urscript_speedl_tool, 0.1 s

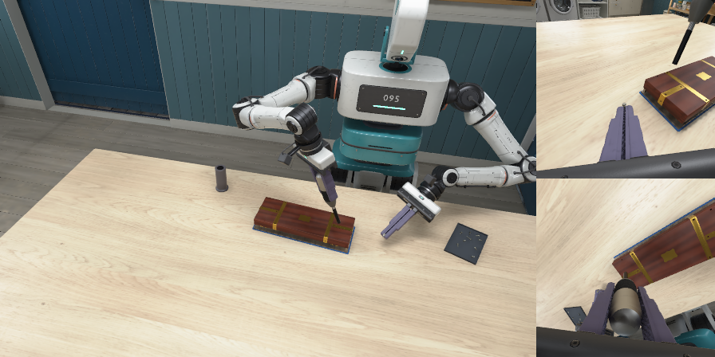R 172 720 845, 35 94 4, -46 13 88, 37. L 367 884 839, -72 52 -46, -64 -24 73, 2. Base. Camera 938, 0 62 78, 100 0 0

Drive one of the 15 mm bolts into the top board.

speedl(in_tool([-0.066, -0.065, 0.018, -0.06, 0.05, -0.03]), a=5) # right
rq_move(255) # right
speedl(in_tool([-0.005, 0.022, 0.041, 0.01, 0.22, 0.34]), a=5) # left
rq_move(255) # left
set_base([0.000, 0.000, 0.00])
